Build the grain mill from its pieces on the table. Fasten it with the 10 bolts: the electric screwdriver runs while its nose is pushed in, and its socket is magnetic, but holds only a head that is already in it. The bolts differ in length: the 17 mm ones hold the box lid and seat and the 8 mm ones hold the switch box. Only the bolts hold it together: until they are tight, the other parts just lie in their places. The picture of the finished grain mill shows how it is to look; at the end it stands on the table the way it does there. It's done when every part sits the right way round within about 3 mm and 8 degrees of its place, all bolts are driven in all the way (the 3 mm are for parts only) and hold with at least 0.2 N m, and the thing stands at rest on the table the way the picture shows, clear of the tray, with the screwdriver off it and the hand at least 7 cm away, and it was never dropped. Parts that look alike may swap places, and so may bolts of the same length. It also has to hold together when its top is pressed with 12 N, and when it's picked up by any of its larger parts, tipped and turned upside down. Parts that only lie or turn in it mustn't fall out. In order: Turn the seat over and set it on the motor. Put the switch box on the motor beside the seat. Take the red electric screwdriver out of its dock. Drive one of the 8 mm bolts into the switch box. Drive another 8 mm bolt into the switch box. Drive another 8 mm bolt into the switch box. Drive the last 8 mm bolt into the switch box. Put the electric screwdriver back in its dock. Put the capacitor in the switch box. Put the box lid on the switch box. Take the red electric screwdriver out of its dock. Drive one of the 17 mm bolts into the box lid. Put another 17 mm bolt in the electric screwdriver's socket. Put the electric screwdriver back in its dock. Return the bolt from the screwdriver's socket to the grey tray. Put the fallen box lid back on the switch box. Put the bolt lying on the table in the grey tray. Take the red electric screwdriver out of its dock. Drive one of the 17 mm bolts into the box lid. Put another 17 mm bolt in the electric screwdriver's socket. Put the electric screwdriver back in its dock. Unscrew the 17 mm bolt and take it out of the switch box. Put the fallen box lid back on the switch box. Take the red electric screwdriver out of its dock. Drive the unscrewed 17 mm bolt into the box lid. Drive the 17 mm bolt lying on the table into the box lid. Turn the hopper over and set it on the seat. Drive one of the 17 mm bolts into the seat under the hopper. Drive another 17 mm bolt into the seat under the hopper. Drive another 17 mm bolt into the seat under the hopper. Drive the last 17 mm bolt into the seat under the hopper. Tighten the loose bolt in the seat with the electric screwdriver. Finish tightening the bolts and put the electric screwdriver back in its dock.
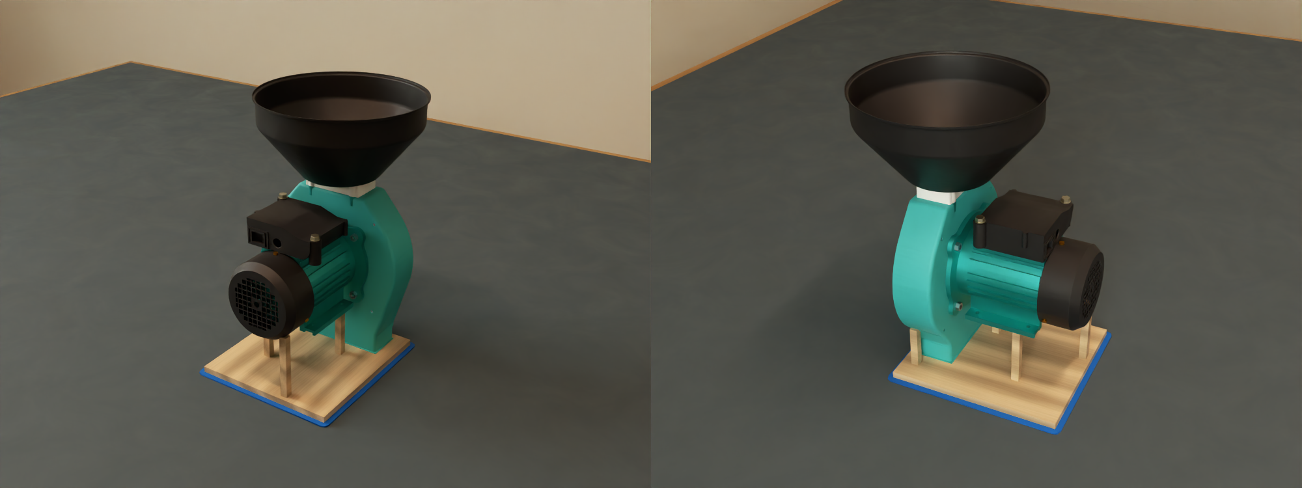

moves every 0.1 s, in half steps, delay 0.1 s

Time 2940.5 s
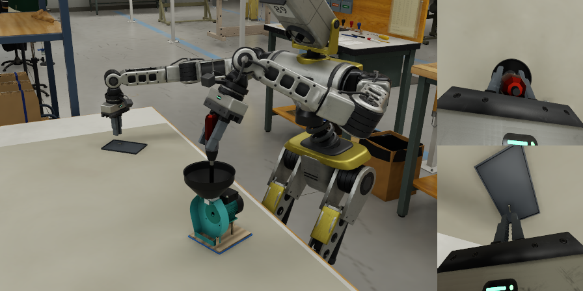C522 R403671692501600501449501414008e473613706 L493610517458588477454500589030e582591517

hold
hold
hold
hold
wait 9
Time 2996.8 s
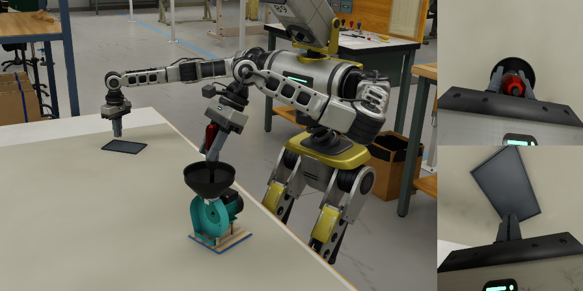C522 R404672690502600499445500416002e474612707 L494617517457587477454501589030e583594516

R530490444487506491500 L500490500
R538484427482508488500 L500474500
R544480414480506486500 L500454502
R548480410478506484500 L500444504
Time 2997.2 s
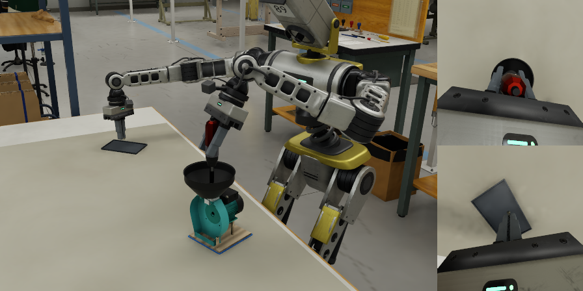C522 R411669677508599488441495419002e474612708 L494613517457587477454500589030e583593516

R548480410478508482500 L498442502
R548478408478508482500 L493444511
R548480408478508484500 L486452522
R548480408480508484500 L474466537e468470520
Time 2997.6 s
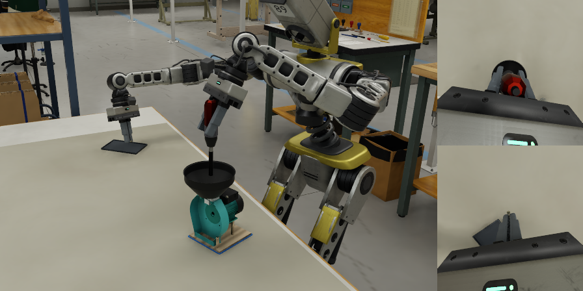C522 R423664654519593470435489425002e475615707 L492600520457588478454500589030e578585519

R546478410480506482500 L464480551
R546476410478506482500 L459488559
R546478410478506482500 L455494562
R548478410480506482500 L453494566
